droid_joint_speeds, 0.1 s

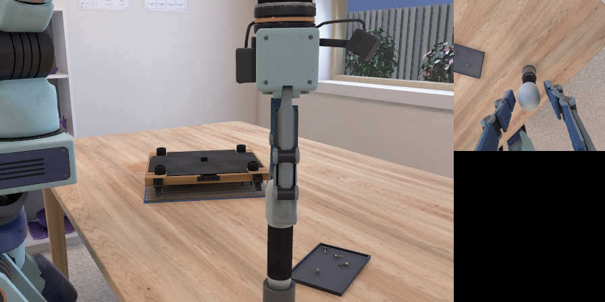R joints 68 32 3 92 -2 56 -31, 251 -482 207, 0 -1 -100, -54 -84 0, 56. Torso joints 352. Base. Camera -43 -867 375, 48 84 -24, 87 -50 -1

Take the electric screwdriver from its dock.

[0.00, 0.00, 0.00, 0.00, 0.00, 0.00, 0.00, 0.59, 0.000, 0.000, 0.000, 0.00]
